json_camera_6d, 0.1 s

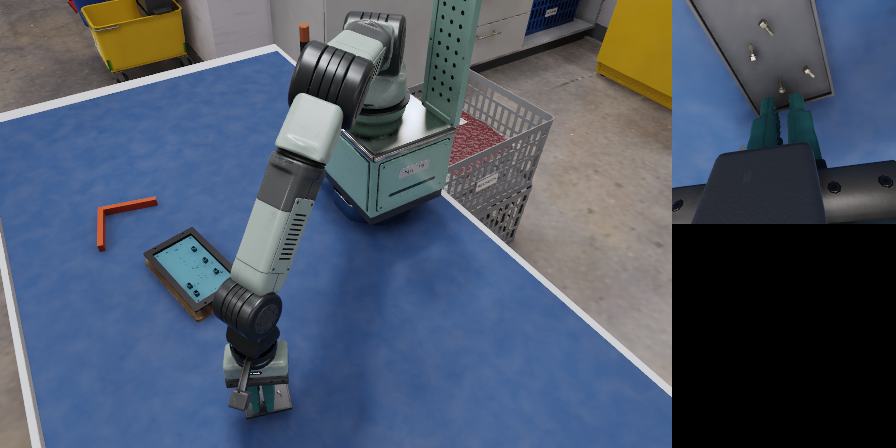R -121 292 874, 1 79 61, 100 -5 5, 12. Camera 1602, 0 -72 -69
{"arm": {"position": [-0.121, 0.292, 0.874], "rotation": [-0.076, -0.610, 0.788, 0.997, -0.055, 0.053], "gripper": 0.012}}

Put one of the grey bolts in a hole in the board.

{"arm": {"position": [-0.121, 0.296, 0.878], "rotation": [-0.069, -0.611, 0.789, 0.998, -0.050, 0.048], "gripper": 0.012}}
